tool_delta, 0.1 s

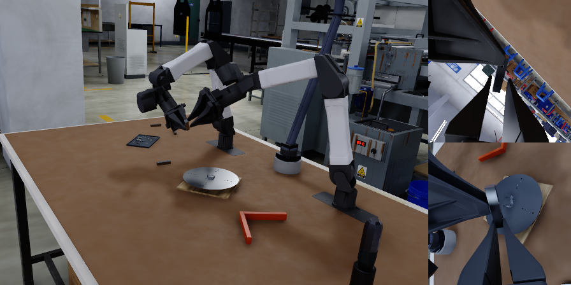R -71 363 1260, 56 54 -62, -82 44 -36, 10. L -54 343 1239, -84 42 -34, 53 56 -64, 21. Camera 531, 2 31 95, 100 -6 0

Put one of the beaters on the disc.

R500500500500500500490 L503502502499500501500
